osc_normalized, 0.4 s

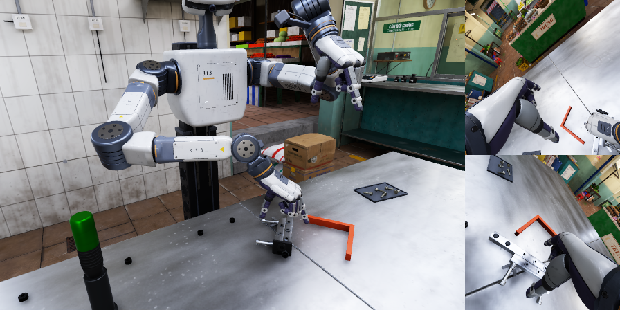R 563 -48 61, 0 0 -100, 71 71 0, 71, tips 15 -13 123, 15 103 125, 6 44 75, -10 39 69, -22 39 61. L 637 15 370, 0 0 -100, -100 0 0, 72, tips 15 12 123, 15 -106 124, 6 -43 74, -10 -40 66, -21 -39 60. Camera 1041 -486 474, -81 48 -35, 51 86 -2

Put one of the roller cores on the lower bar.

[-0.019, -0.018, 0.000, 0.000, 0.000, 0.014, -0.28, -0.001, 0.067, 0.014, -0.002, -0.037, 0.011, 0.000, 0.000, 0.000, 0.000, 0.000, 0.000, 0.000, 0.000, 0.000, 0.000, 0.000, 0.000, 0.000, 0.000, 0.000, -0.49, 0.000, 0.000, 0.000, 0.000, 0.000, 0.000, 0.000, 0.000, 0.000, 0.000, 0.000, 0.000, 0.000, 0.000, 0.000]
